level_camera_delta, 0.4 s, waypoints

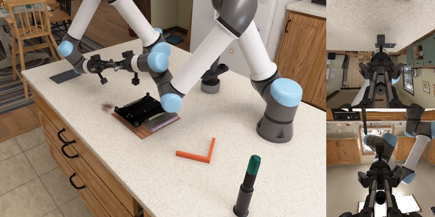R -241 569 1184, 70 -35 -62, 66 0 75, 14. L -203 551 1150, -70 35 63, -67 0 -74, 16. Camera 761, 1 57 82, 100 -1 0

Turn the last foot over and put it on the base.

R501500500500500500495 L500500500500499501512
